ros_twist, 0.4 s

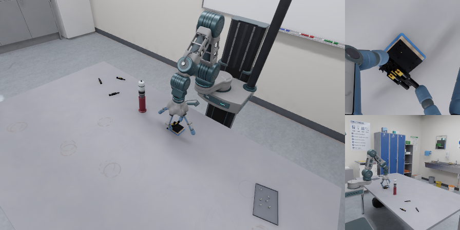R 491 -28 52, 0 0 -100, 100 -3 0, 67, tips 0 -42 157, 114 0 146, 0 44 157, -115 0 146. Base. Camera 1121 371 785, -61 -42 -67, -61 79 7

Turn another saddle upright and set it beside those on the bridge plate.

twist: {linear: {x: 0.002, y: -0.003, z: -0.015}, angular: {x: 0.00, y: 0.00, z: 0.00}}
gripper: {position: 0.052}
thumb: {thumb_x: 0.000, thumb_y: 0.000, thumb_z: 0.000}
index: {index_x: 0.000, index_y: 0.000, index_z: 0.000}
middle: {middle_x: 0.000, middle_y: 0.000, middle_z: 0.000}
ring: {ring_x: 0.000, ring_y: 0.000, ring_z: 0.000}
cmd_vel: {linear: {x: 0.000, y: 0.000}, angular: {z: 0.000}}
